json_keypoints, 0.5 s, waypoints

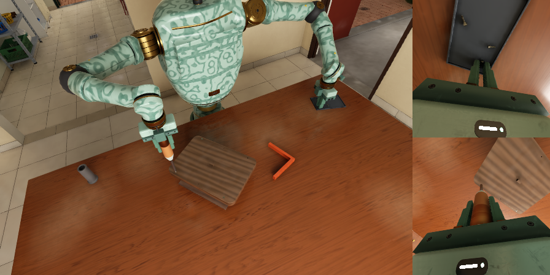R 464 -307 255, -1 0 -100, 10 100 0, 34. L 354 496 15, 0 0 -100, 98 -18 0, 10. Base. Camera 988 -296 840, -64 17 -75, 37 92 -11
{"right": {"points": [465.0, -307.1, 375.3, 461.7, -334.2, 255.4, 467.0, -280.5, 255.3]}, "left": {"points": [353.8, 496.0, 135.0, 368.5, 493.2, 15.0, 338.9, 498.8, 15.0]}, "base": [0.0, 0.0, 0.000]}

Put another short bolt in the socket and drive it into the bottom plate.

{"right": {"points": [465.2, -308.0, 376.0, 462.6, -330.8, 256.1, 466.9, -286.6, 255.9]}, "left": {"points": [353.7, 496.0, 133.6, 368.4, 493.0, 13.6, 338.7, 498.5, 13.6]}, "base": [0.0, 0.4, 0.000]}
